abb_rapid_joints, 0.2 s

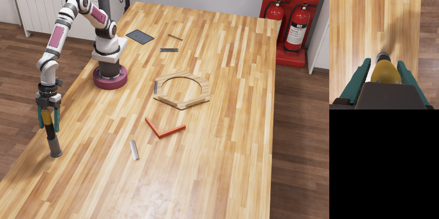R joints 94 37 87 -12 46 -12, -36 -522 149, -2 -29 -96, -100 7 0, 52. Camera 603 -1361 1107, -17 73 -66, 97 25 2
MoveAbsJ [93.8,36.9,86.9,-11.7,45.8,-11.8], vmax, fine, tool0;
g_MoveTo 52.4;

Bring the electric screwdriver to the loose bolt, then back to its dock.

MoveAbsJ [93.8,36.9,86.8,-11.9,45.9,-11.8], vmax, fine, tool0;
g_MoveTo 56.0;
